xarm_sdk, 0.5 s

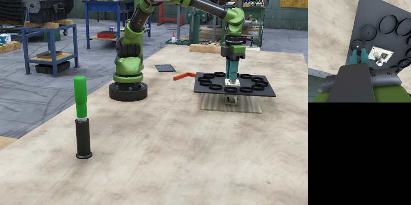R 444 -44 145, 0 0 -100, -59 81 0, 14. Camera 563 -1418 504, -28 90 -33, 95 30 1
arm.set_servo_cartesian([443.5, -43.6, 145.5, -179.9, 0.2, -143.6])
arm.set_gripper_position(123)

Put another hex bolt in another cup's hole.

arm.set_servo_cartesian([409.8, 41.1, 186.8, -179.8, -0.3, -113.5])
arm.set_gripper_position(213)
